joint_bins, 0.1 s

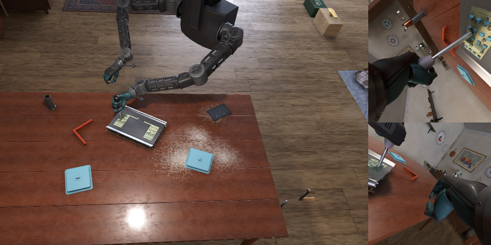R joints 80 57 -112 106 -1 -47 102, 621 -259 96, 43 -1 -90, 90 0 43, 2, tips 17 34 106, 18 60 108, 7 43 74, -10 40 66. L joints 71 3 -100 54 -21 -48 21, 783 -2 173, 86 51 -6, -51 86 6, 0, tips 36 -63 103, 20 -35 70, 5 -33 70, -9 -31 64. Torso joints 408. Base. Camera 1331 862 1419, -49 -34 -80, -65 75 8

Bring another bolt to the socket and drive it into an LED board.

128 128 128 128 128 128 128 7 128 128 128 128 128 128 128 128 128 128 128 128 128 128 128 127 128 129 128 0 128 128 128 128 128 128 128 128 128 128 128 128 128 128 128 128
